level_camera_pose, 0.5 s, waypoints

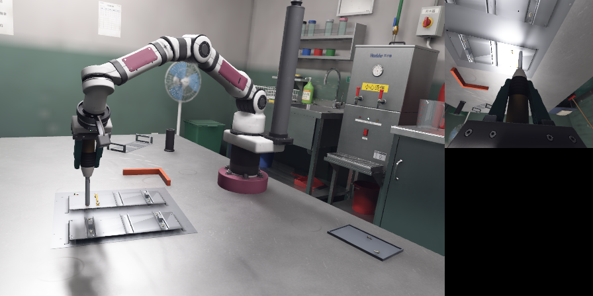R -312 255 816, -26 86 45, -86 1 -51, 33. Camera 376, 2 22 98, 100 -10 0
R422564454474586545414501449033

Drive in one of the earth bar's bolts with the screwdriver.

R422565454475586545413501450001
